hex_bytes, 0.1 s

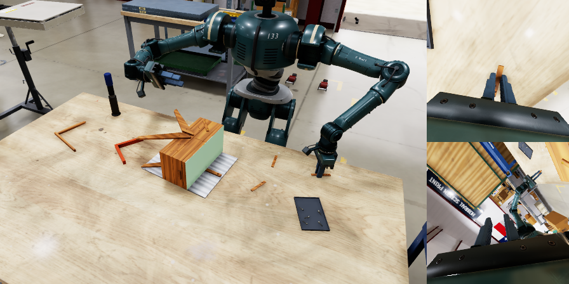R -122 493 1006, 91 1 -42, 21 86 46, 26. L 445 847 892, 0 100 0, 1 0 100, 12. Base. Camera 860, 1 61 79, 100 -1 0

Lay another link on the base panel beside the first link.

800800800800800800C34800800800800800800FFA800800800
